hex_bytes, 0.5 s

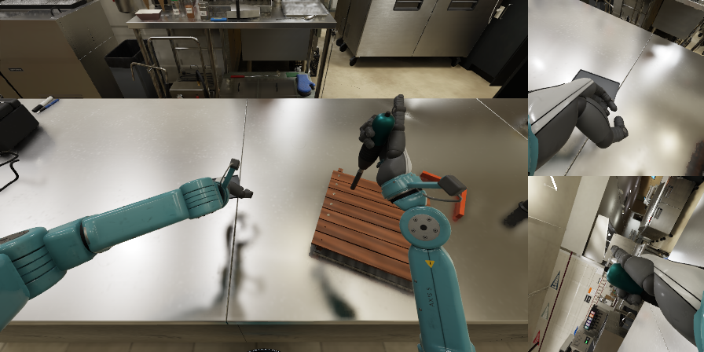R 172 242 365, -79 -40 47, 51 1 86, 0, tips 67 96 78, 20 29 80, 5 25 66. L -50 510 398, 70 65 30, 64 -38 -67, 6, tips 18 -32 106, 18 -62 107, 6 -43 74. Base. Head 0 48. Camera 591, 0 74 67, 100 0 0

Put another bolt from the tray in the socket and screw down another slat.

8008008008147E9816FFF8008008008008008008008008007085FE72AB39604579EFB800800800800800800800800800800800800800800
